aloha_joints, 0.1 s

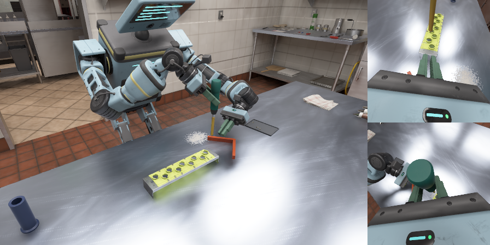R joints 104 12 -44 83 59 -81 4, 659 7 280, 47 56 -69, 76 -65 0, 29. L joints 85 26 -45 73 98 -66 115, 643 79 107, 15 -85 -51, -99 -9 -13, 8. Torso joints 353. Base. Camera 1175 -518 601, -70 52 -49, 60 80 0
[1.485, 0.462, -0.777, 1.275, 1.715, -1.149, 2.007, 0.08, 1.808, 0.205, -0.764, 1.455, 1.027, -1.418, 0.073, 0.27, 0.353, 0.000, 0.000, 0.000]

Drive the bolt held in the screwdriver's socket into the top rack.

[1.455, 0.428, -0.765, 1.239, 1.734, -1.115, 2.075, 0.08, 1.809, 0.206, -0.764, 1.458, 1.026, -1.419, 0.073, 0.00, 0.353, 0.000, 0.000, 0.000]
